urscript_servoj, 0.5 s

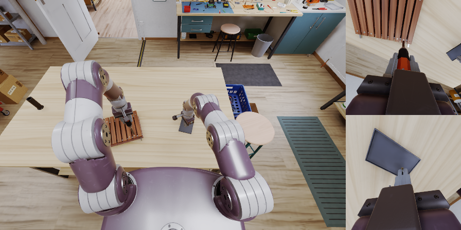R joints -13 80 15 54 0 31 73, 531 -79 819, 0 0 -100, -87 -50 0, 2. L joints 13 32 35 86 -1 27 7, 451 276 998, -1 0 -100, 33 -94 -1, 31. Torso joints 856. Base. Camera 15 3 1720, 55 1 -83, 2 -100 0
servoj([-0.2263, 1.3995, 0.2614, 0.9408, 0.0031, 0.5349, 1.2697]) # right
rq_move(250) # right
servoj([0.2228, 0.5509, 0.6042, 1.5087, -0.0102, 0.4709, 0.1294]) # left
rq_move(171) # left
set_torso([0.856])
set_base([0.000, 0.000, 0.0000])

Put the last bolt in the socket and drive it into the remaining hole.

servoj([-0.2253, 1.3836, 0.2639, 0.9524, 0.0035, 0.5401, 1.2686]) # right
rq_move(255) # right
servoj([0.2228, 0.5481, 0.6038, 1.5104, -0.0097, 0.4721, 0.1289]) # left
rq_move(255) # left
set_base([0.000, 0.000, 0.0003])
